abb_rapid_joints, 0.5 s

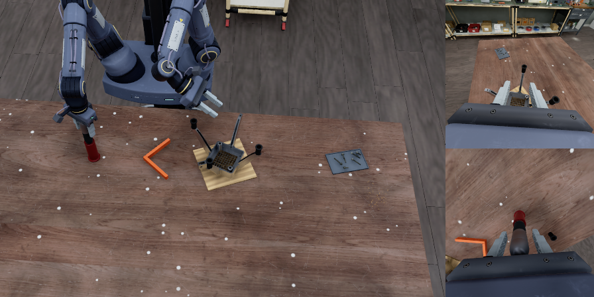R joints -31 29 -31 89 -6 66 36, 488 -197 175, 0 0 -100, -50 -87 0, 54. L joints -66 30 -56 98 -53 75 106, 465 276 310, 22 80 -56, 97 -26 0, 40. Torso joints 430. Base. Camera 1619 344 1661, -59 -2 -81, -6 100 2
T_ROB_R: MoveAbsJ [-30.6,29.4,-31.0,89.5,-5.9,65.8,35.5], vmax, fine, tool0;
T_ROB_R: g_MoveTo 54.0;
T_ROB_L: MoveAbsJ [-66.1,30.5,-55.8,97.9,-52.9,75.0,105.8], vmax, fine, tool0;
T_ROB_L: g_MoveTo 40.4;
Set_torso [430.0];
Set_base [0.0,0.0,0.0];

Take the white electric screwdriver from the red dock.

T_ROB_R: MoveAbsJ [-30.1,30.0,-30.9,90.3,-5.7,64.3,35.2], vmax, fine, tool0;
Set_base [0.0,-0.2,0.0];
